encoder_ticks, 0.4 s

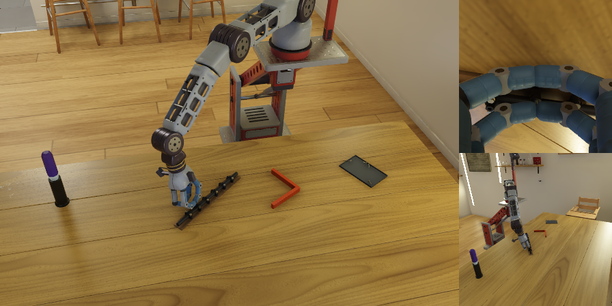R joints 48 84 43 18 57 158, 752 -506 19, 17 21 -96, -80 61 -1, 0, tips 18 -4 129, 18 4 130, -18 7 130, -18 -6 130. Torso joints 531. Base. Camera 1802 -615 1125, -75 17 -64, 22 98 1
2594,3003,2540,2255,2695,3851,0,18,-4,129,18,4,130,-18,7,130,-18,-6,130,531,0,0,2048

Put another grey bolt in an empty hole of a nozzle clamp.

2595,3006,2536,2255,2697,3851,0,18,9,119,18,-17,113,-18,-15,113,-18,16,112,531,0,0,2048
